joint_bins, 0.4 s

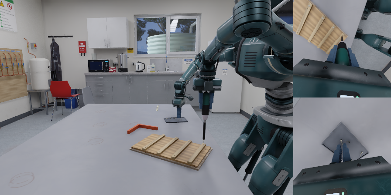R joints 85 59 -122 104 -103 56 -107, 398 -312 32, 1 0 -100, 39 92 1, 6. L joints 109 38 -115 129 -87 70 -4, 329 123 205, 0 -1 -100, -100 1 0, 30. Torso joints 422. Base. Camera 529 948 404, 7 -98 -19, -100 -7 -1

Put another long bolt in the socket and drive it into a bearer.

121 123 127 123 124 122 131 17 124 125 126 127 123 125 131 0 128 128 128 128
